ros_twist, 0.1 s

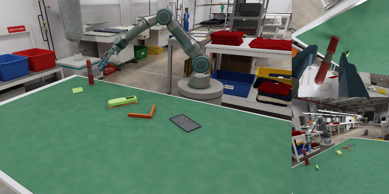R 339 -679 127, 52 -44 -73, 65 76 0, 62. Base. Camera 1449 383 588, -78 -47 -43, -50 86 -2

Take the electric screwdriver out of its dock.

twist: {linear: {x: -0.014, y: -0.021, z: 0.004}, angular: {x: -0.09, y: -0.04, z: 0.06}}
gripper: {position: 0.062}
cmd_vel: {linear: {x: 0.000, y: 0.000}, angular: {z: 0.00}}
